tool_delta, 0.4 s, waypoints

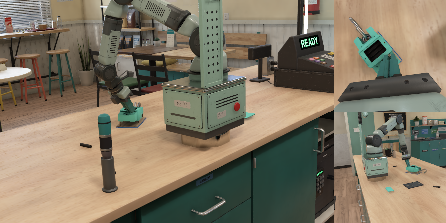R -184 472 1852, 37 83 41, 75 -1 -67, 6. Camera 552, -1 26 97, 100 5 0

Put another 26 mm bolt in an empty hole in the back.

R499500500500500500515
